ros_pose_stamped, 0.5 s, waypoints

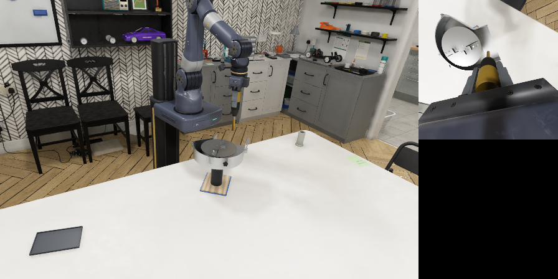R 424 -36 366, 0 0 -100, -47 88 0, 36. Base. Camera 1176 -892 776, -64 61 -46, 67 74 5
pose: {position: {x: 0.4244, y: -0.0356, z: 0.3660}, orientation: {x: -0.242, y: 0.970, z: 0.001, w: 0.000}}
gripper: {position: 0.0360}
base: {forward: 0.0000, left: 0.0000, turn_left: 0.000}

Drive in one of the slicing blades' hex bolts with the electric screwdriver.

pose: {position: {x: 0.4226, y: -0.0727, z: 0.3487}, orientation: {x: -0.241, y: 0.970, z: 0.000, w: 0.001}}
gripper: {position: 0.0000}
base: {forward: 0.0000, left: 0.0001, turn_left: 0.000}
